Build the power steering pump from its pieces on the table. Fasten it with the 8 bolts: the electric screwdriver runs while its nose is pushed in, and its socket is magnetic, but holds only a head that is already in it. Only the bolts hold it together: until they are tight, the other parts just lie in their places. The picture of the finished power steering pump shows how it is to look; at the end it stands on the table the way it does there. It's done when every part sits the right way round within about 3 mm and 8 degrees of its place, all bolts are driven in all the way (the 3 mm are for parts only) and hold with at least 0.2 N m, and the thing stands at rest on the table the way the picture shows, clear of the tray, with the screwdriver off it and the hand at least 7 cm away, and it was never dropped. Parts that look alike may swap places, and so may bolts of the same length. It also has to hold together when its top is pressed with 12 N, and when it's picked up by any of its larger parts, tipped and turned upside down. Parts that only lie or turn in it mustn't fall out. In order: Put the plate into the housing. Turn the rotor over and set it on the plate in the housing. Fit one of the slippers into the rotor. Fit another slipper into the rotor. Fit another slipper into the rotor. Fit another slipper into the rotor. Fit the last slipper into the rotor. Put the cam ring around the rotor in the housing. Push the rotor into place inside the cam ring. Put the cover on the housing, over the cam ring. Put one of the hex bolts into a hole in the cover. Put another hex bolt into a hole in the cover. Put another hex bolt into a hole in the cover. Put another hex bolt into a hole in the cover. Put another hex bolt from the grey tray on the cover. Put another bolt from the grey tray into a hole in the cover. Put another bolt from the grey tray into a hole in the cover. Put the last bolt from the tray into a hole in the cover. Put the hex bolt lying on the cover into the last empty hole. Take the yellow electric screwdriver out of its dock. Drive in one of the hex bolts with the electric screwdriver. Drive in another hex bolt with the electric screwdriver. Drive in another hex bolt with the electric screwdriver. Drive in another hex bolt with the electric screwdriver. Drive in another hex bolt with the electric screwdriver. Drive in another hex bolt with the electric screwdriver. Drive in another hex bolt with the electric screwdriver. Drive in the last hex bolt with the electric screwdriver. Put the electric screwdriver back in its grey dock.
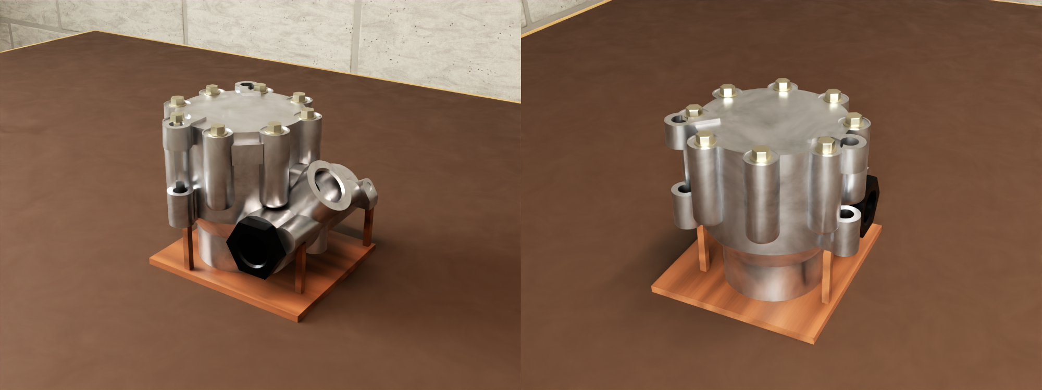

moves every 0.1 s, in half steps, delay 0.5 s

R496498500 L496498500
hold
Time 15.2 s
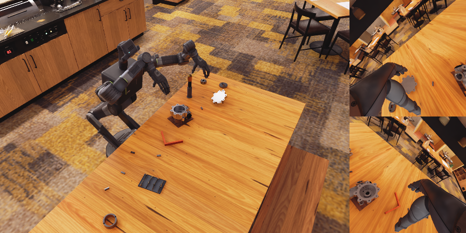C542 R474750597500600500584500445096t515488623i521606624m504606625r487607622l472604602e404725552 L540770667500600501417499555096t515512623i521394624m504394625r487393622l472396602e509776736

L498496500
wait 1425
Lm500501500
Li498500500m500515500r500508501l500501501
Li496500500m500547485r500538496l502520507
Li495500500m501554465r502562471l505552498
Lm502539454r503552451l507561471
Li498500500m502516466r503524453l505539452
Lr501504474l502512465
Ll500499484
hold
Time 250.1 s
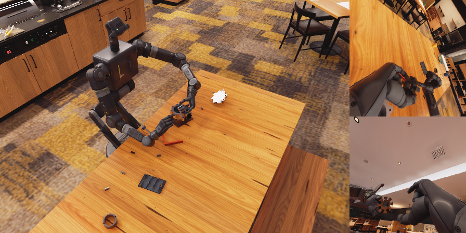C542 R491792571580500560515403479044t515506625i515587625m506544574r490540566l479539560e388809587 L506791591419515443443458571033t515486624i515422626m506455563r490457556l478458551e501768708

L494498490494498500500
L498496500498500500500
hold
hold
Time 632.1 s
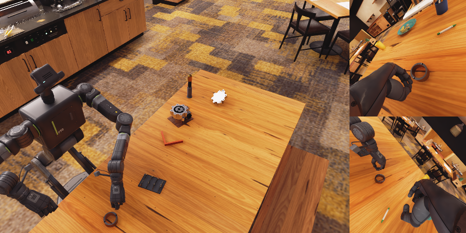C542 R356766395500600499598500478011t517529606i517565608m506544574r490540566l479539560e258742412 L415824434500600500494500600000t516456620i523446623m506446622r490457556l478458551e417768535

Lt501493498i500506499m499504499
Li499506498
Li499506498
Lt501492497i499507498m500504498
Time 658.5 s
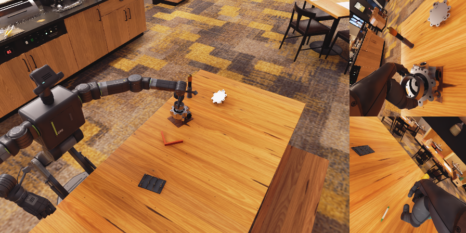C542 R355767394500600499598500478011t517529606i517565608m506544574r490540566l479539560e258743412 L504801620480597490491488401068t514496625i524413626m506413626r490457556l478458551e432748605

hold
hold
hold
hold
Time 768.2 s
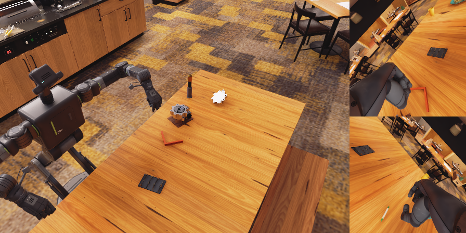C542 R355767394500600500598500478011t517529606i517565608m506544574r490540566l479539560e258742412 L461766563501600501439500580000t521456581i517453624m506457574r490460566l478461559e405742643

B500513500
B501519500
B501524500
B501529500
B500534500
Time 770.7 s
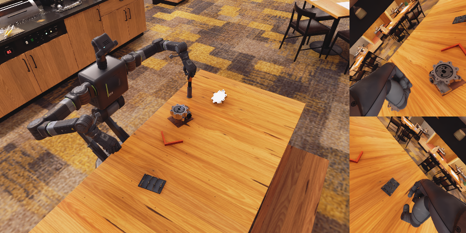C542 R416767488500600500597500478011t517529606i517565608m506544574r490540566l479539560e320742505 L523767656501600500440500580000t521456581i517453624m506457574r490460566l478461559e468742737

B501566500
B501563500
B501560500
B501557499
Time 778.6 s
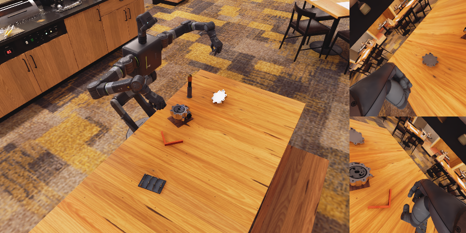C542 R469767566500600500597500477011t517529606i517565608m506544574r490540566l479539560e372742585 L576767735501600501440500580000t521456581i517453624m506457574r490460566l478461559e521742815

Lt497535485i503486489m500464494l493428490
Lt500513489i503495494m501483493l498465482
Lr500488494l501491491
Lt501502497m500496498r500493496l501496495
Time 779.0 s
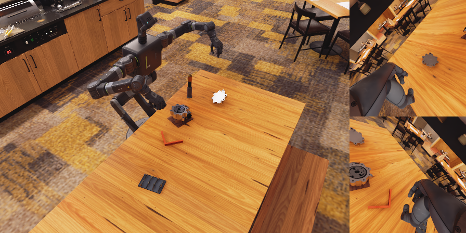C542 R469767566500600500597500477011t517529606i517565608m506544574r490540566l479539560e372742585 L576767735501600501440500580087t516500623i517386620m504410616r487431612l475449596e521742815

Ll500496496
hold
hold
hold
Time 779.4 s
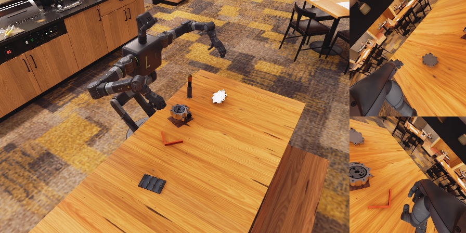C542 R469767566500600500597500477011t517529606i517565608m506544574r490540566l479539560e372742585 L576767735501600500440500580096t515536607i521371607m504371609r488374607l470379587e521742815

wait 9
L500500498
L499514480506498498500
L498530458514494497500
L499548436522490495500
L501558426524488491500t500498502i500502502m500502502r500502502l501501502
L498566418525488489500i500501501m500501500
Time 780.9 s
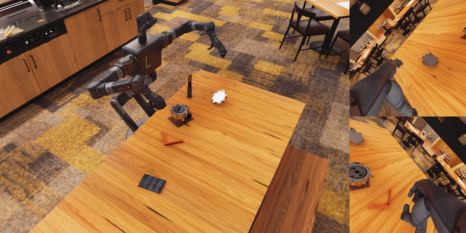C542 R469767566500600500597500477011t517529606i517565608m506544574r490540566l479539560e372742585 L576767735501600501440500580096t515536606i521370607m504370608r488369604l469375583e521742815

L494568414523490485500t500494505i500503503m500502501
L492568414519490481500t500490507i500505503m500503501
L494566416517492479500i500505503l500499499
L494564418513492479500t500504497i500498499m500499500e544526410
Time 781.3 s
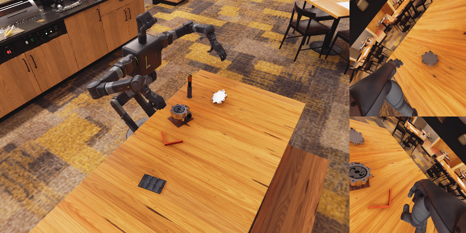C542 R469767566500600499597500477011t517529606i517565608m506544574r490540566l479539560e372742585 L576773727502599511436493577096t515536606i521371607m504370608r488370605l469375583e530744807

L494564418509494476500m500498500
L492564420503496474500
L490568419499498472500
L492566420495500472500
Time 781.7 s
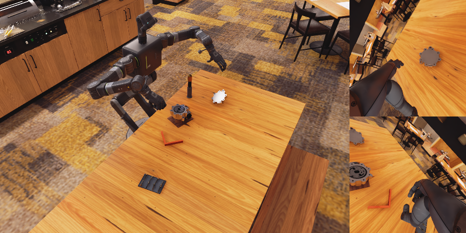C542 R469767566500600500597500477011t517529606i517565608m506544574r490540566l479539560e372742584 L576787711511596526429489570096t515528612i521375610m504373610r488371606l470377586e541749790

L494566418493502472500
L496564418487502473500e499546428
L495566426483504475500
L506568450485504479500
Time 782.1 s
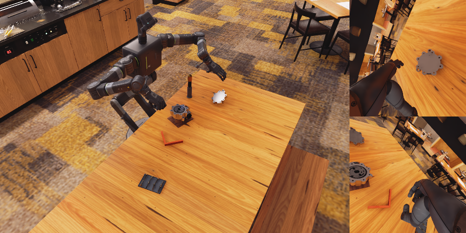C542 R469767566500600500597500477011t517529606i517565608m506544574r490540566l479539560e372742584 L575800694525592532426497567096t515534608i521372609m504371610r488371606l470376585e547756773

L519570479491504486500
L528558501
L526546509
L516526509498500500500
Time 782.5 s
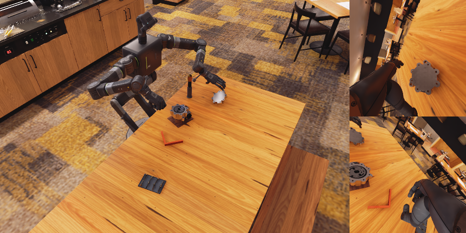C542 R469767566500600500597500477011t517529606i517565608m506544574r490540566l479539560e372742585 L574813678541587526427515567096t515534608i521372609m504371610r488371606l470376585e547765759

hold
hold
hold
hold
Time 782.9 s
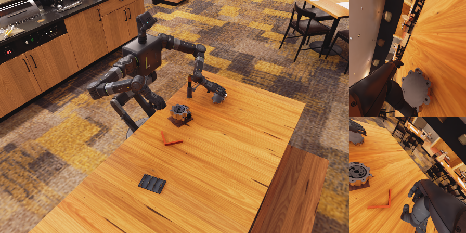C542 R469767566500600500597500477011t517529606i517565608m506544574r490540566l479539560e372742585 L578825673549585521430524567096t515534608i521372609m504371610r488371606l470376585e545772757

hold
hold
hold
hold
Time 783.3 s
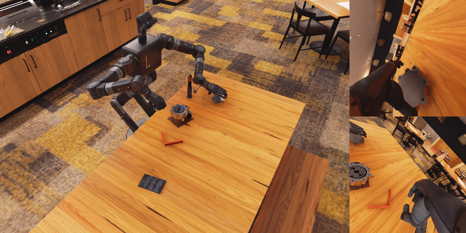C542 R469767566500600500597500477011t517529606i517565608m506544574r490540566l479539560e372742585 L579828673549585520430525567096t515534608i521372609m504371610r488371606l470376585e545773758

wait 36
L504502502
L510512506e502498500
L514522509
L518528511
L518526511
L514522509
L510516506
hold
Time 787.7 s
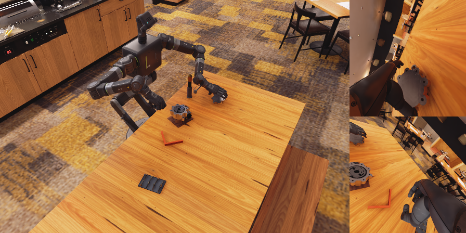C542 R469767566500600500597500477011t517529606i517565608m506544574r490540566l479539560e372742585 L581830674549585520430525567096t515534608i521372609m504371610r488371606l470376585e545773758

hold
Li500502501m500501501r500501501l501502502
Lt500496504i500506504m500505504r500505504l501505505
Li500505504m500505504l501504504
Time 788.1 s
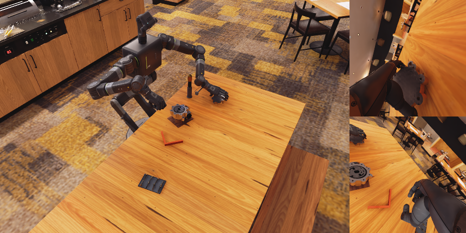C542 R469767566500600500597500477011t517529606i517565608m506544574r490540566l479539560e372742584 L584835675549585520430524567096t515534608i521372609m504371610r488371606l470376585e544775758

Li500499499m500505504r500505504
Lt500497502m500505504r500504504l501501502
Lt500498502m500505504r500504504
Lt500498502m500505504r500505504l501502503
Lt500498502i500499500m500505504r500507504l500504504
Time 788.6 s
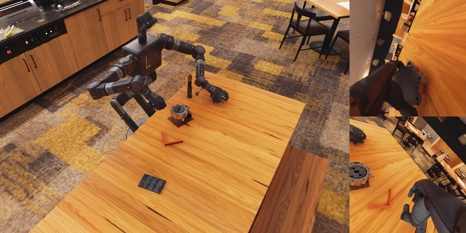C542 R469767566500600500597500477011t517529606i517565608m506544574r490540566l479539560e372742585 L584835675549585520430525567096t515531611i521375611m504375613r488375610l471381590e544775758

Lt500497501m500506503r500507504l500505504
Lt500497501m500506503r500501500l500505504
L500500502t500497502m500506503l500505504
Lt500496503m500504503l500506504
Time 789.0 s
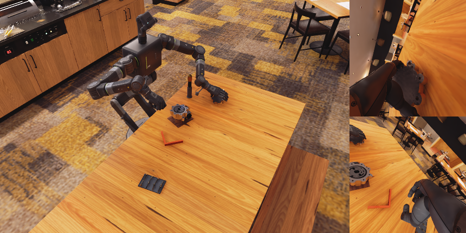C542 R469767566500600500597500477011t517529606i517565608m506544574r490540566l479539560e372742585 L584835675549585520430525567096t515528614i521373609m504381618r488381615l472382591e544775758

Lm500504502l500501501
Lt500497502m500505502
Lt500497501m500501500
Lt500497502l501500499
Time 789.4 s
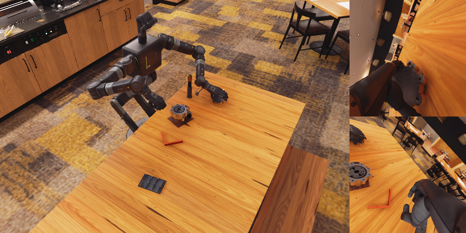C542 R469767566500600500597500477011t517529606i517565608m506544574r490540566l479539560e372742585 L584835675549585520430525567096t515524616i521372609m504389622r488383616l472388597e544775758

hold
Lt500498501
Lt500496502
Lt500494503m500501500
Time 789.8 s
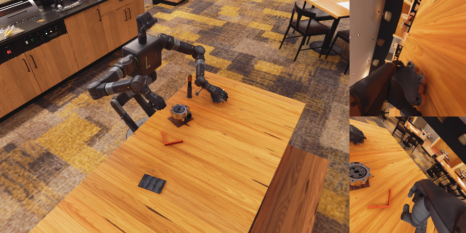C542 R469767566500600500597500477011t517529606i517565608m506544574r490540566l479539560e372742584 L584835675549585520430525567096t515520619i521372609m504391624r488383616l471389597e544775758

Ll500500501
Lt501491502i500505503m500504501l500502502
Lt501477504i500511505m500508501r500503501
Lt501465504i499515508m500513502r500505502l501502501
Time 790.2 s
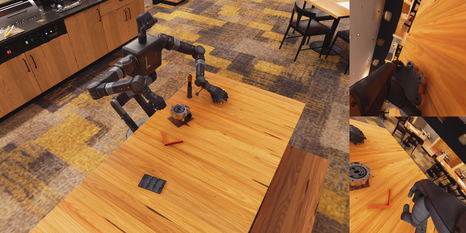C542 R469767566500600500597500477011t517529606i517565608m506544574r490540566l479539560e372742584 L584835675549585520430525567096t515517620i521372609m504390624r488383615l472388596e544775758

Lt499468503i500513506m500514501r500506502l501503502
Lm500514502l501504503
hold
hold
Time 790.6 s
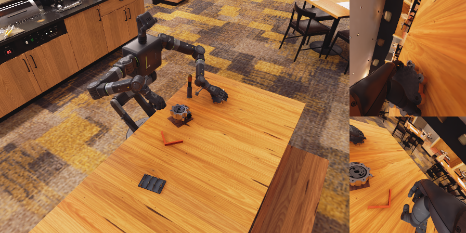C542 R469767566500600500597500477011t517529606i517565608m506544574r490540566l479539560e372742585 L584835675549585520430525567096t516512622i521376611m504390624r488383615l471389597e544775758

Ll501503502
Lt499473503
Li500510505
Lt498473503
Li500509505
Lr499505502
hold
Lm501514501
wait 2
Lt498473502l502502502
hold
Ll502502501
Lt497473502i500509504
Lr499506502
hold
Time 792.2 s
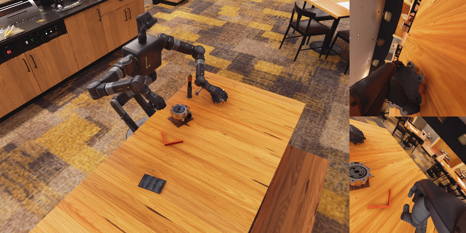C542 R469767566500600500597500477011t517529606i517565608m506544574r490540566l479539560e372742584 L584835675549585520430525567096t515507623i521378612m504391624r488385616l471389598e544775758

Li500508504
hold
Li500507504m501514502
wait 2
Ll501500500
Lr500506503
hold
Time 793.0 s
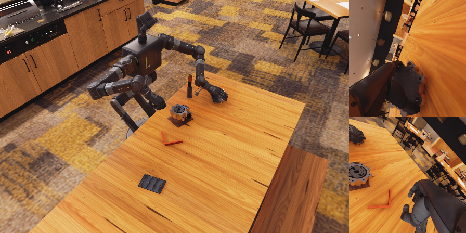C542 R469767566500600500597500477011t517529606i517565608m506544574r490540566l479539560e372742584 L584835675550585520430525567096t515507623i521378612m504392625r488385616l472390598e544775758

L502498504
L502494504m500515501r499508503
L502488504i500507504
L500480504t496473502
L500468502r499508503
L498458498
L498446498t495473502
L498442500e510472504
L490436496500506500500i501506503
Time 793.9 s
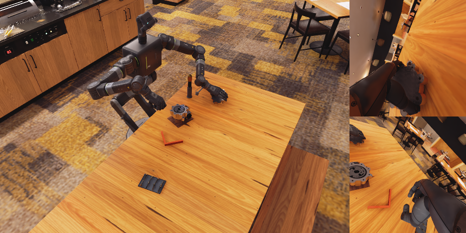C542 R469767566500600500597500477011t517529606i517565608m506544574r490540566l479539560e372742584 L584834676549585521430524567096t516507623i521378612m504392625r488386617l472390598e544774759

L478440489502514502500
L465434478504522506500
L457430476506526508500r499508503
L449422470506530508500t494473502e512454501
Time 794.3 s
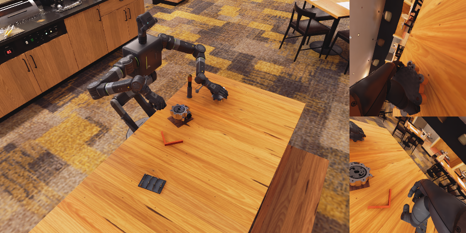C542 R469767566500600500597500477011t517529606i517565608m506544574r490540566l479539560e372742585 L584826675549585520430525567096t516507623i521378612m504392625r488386617l472390598e545771760

L447420468506532508500
L443422467506534508500
L441430467508536508500i500505502
L440446465508538510500
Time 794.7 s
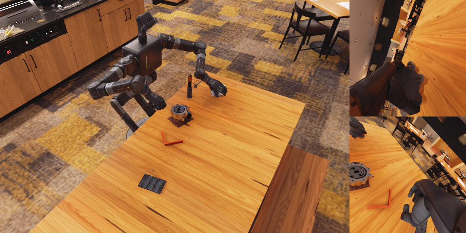C542 R469767566500600500597500477011t517529606i517565608m506544574r490540566l479539560e372742585 L578814671548586516438521576096t516507623i521378612m504392625r488386617l472390598e547765761

L440464463508538510500m501516502e505470482
L440480463508538510500r500509503
L442492465508538510500i501504502
L442494465506538510500
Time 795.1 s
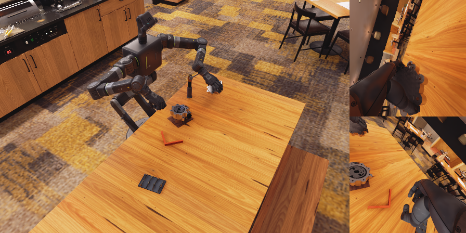C542 R469767566500600500597500477011t517529606i517565608m506544574r490540566l479539560e372742585 L568801665547588509456514589096t515508623i521379612m504392625r488386617l472390598e549757760

L442494465506538510500r499508503
L440492465506538510500m501516501e501486470
L438494465508540510500
L439492467508538508500r498509503
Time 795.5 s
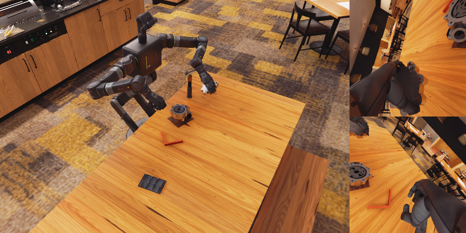C542 R469767566500600500597500477011t517529606i517565608m506544574r490540566l479539560e372742585 L556797657542591503480506598096t515507623i521379612m504392625r489386617l472390599e550752756

L440492465508538508500t496473502i500503502
L442490463506538510500
L442492463506538510500l500499499
L444492465508538510500r499509503
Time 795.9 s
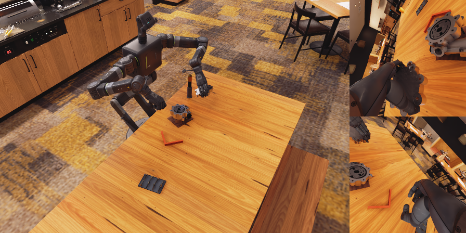C542 R469767566500600500597500477011t517529606i517565608m506544574r490540566l479539560e372742585 L544797649536593497506501600096t515508623i521379612m504392625r489386617l472390599e550750751

L442492465508538510500l499499499
L442492463508538510500e489498443
L440494463506538510500m502517501
L440496463506538510500i501503502
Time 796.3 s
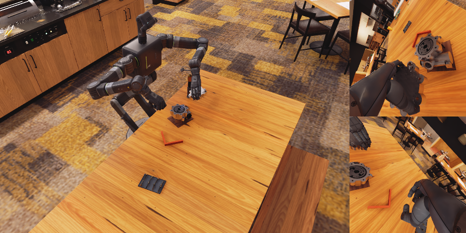C542 R469767566500600500597500477011t517529606i517565608m506544574r490540566l479539560e372742585 L533797642528596494532497595096t515507623i521378612m504392625r488386617l473391599e550749742

L440496465508538510500l499497498
L441496467508538510500
L443496467506538508500
L445498467506536508500l500501500
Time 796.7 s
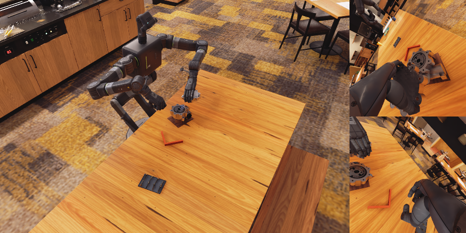C542 R469767566500600500597500477011t517529606i517565608m506544574r490540566l479539560e372742585 L521796634520598493556495583096t515507623i521378612m504392625r488387618l472392599e547750731

L451500470506532508500
L465512480504522506500t497473502e472510455
L482526491
L494524502
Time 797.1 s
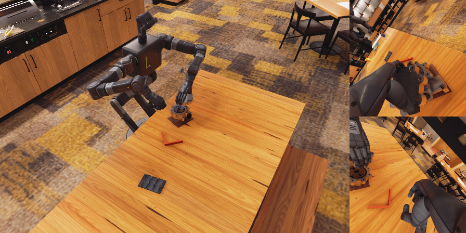C542 R469767566500600500597500477011t517529606i517565608m506544574r490540566l479539560e372742585 L509797627511599494576496565096t515507623i521378612m504392625r488386618l471389598e542753718

Lm501518501
Li501503501
hold
L498494502500502500500
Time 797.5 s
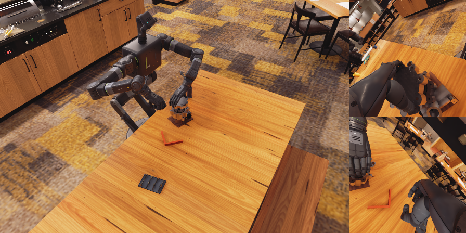C542 R469767566500600500597500477011t517529606i517565608m506544574r490540566l479539560e372742585 L502800622506600495585497552096t515507623i521378612m504392625r488386618l472391598e537755709

hold
hold
hold
hold
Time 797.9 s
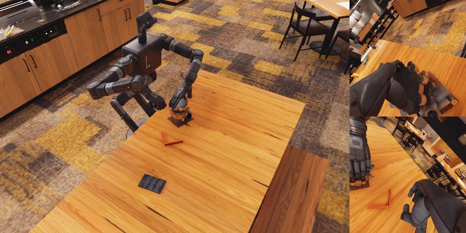C542 R469767566500600500597500477011t517529606i517565608m506544574r490540566l479539560e372742585 L502802622506600495585497553096t515507623i521378612m504392625r488387618l472391598e537757709

hold
hold
Li501502501
hold
Lm502519502r498509503
hold
hold
Lr499509503
hold
hold
Li500502501
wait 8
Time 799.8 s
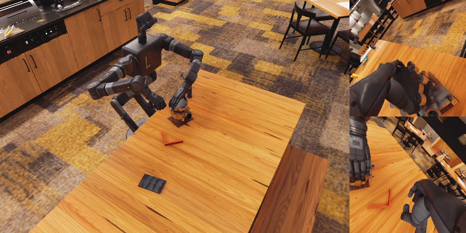C542 R469767566500600500597500477011t517529606i517565608m506544574r490540566l479539560e372742585 L502802622506600495586497552096t515507623i521378612m504392625r488387618l472391598e537757709

hold
hold
hold
hold
Li500502501
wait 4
Lr500509503
hold
hold
Lr499509503
hold
hold
Lt498474502
hold
hold
hold
Lt497474502
hold
hold
hold
Lt496474502
L500494504498500502500
L500496504
L500498506496502504500
L500498506
hold
hold
hold
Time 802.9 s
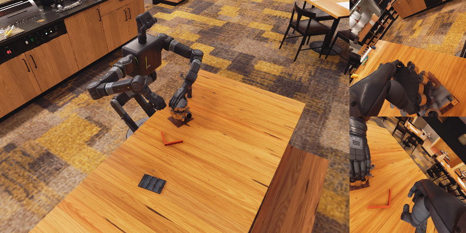C542 R469767566500600500597500477011t517529606i517565608m506544574r490540566l479539560e372742585 L502803622505600495586498552096t515507623i521378612m504392625r488387618l472391598e537757710

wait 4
Lr499508503
hold
hold
Lr499509503
Lt495474502
hold
hold
hold
